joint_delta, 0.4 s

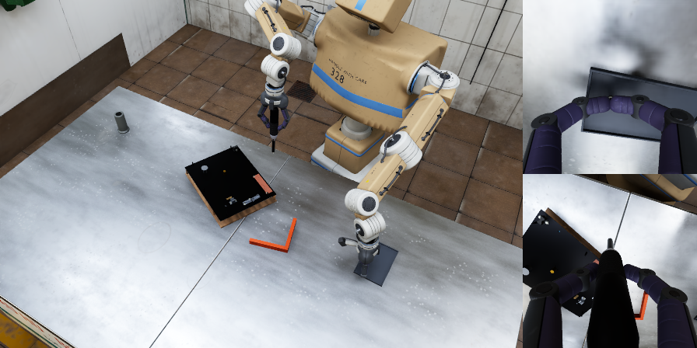R joints 130 5 -114 91 -68 36 57, 400 -100 230, 1 1 -100, -47 88 0, 22, tips 0 -18 146, 0 20 146. L joints 88 13 -137 23 -69 36 135, 508 410 12, -6 11 -99, -88 -47 0, 0, tips 0 8 130, 0 -6 131. Torso joints 441. Base. Camera 1240 671 1270, -47 -47 -75, -70 71 0

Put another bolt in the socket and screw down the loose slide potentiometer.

R502500501500499502500485t500529485i500460477 L493738823739498296447500t500498499i500504498 B500500500
